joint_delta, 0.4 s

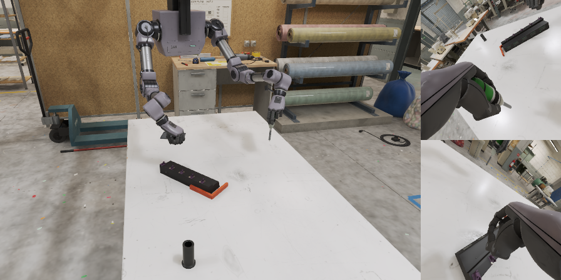R joints 28 6 74 38 -83 -60, 580 -229 143, 0 0 -100, 50 87 0, 0, tips 15 41 108, 21 50 109, 5 44 70, -11 40 62, -27 38 56. L joints 43 9 62 35 -82 -50, 658 280 224, -2 2 -100, -68 74 3, 29, tips 15 -20 124, 22 -64 125, 5 -64 124, -12 -43 56, -28 -40 51. Torso joints 563. Base. Camera 1830 -623 831, -81 38 -45, 41 91 2

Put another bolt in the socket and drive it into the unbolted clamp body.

R499499500499500500501t501502499i500499499m500500500r500500500l500500500 L499501504500498501485t504467490i499518493m500517492r500500500l500500500 B481474367
